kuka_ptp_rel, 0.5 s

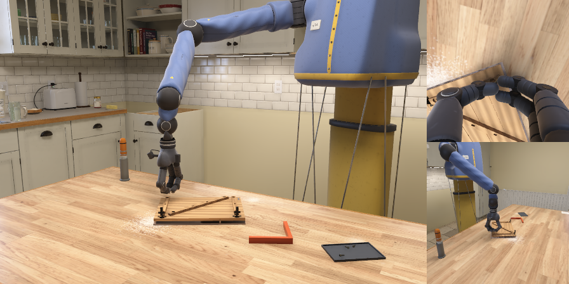R joints 81 16 -125 68 -51 5 -68, 853 -119 53, 0 0 -100, -82 -57 0, 0, tips 0 -10 159, 15 8 160, -15 6 160. Torso joints 941. Base. Camera 1483 1174 523, -53 -83 -19, -84 54 0

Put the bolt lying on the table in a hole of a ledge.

PTP_REL {A1 -0.10, A2 0.00, A3 -0.03, A4 -0.08, A5 0.09, A6 -0.02, A7 -0.06}
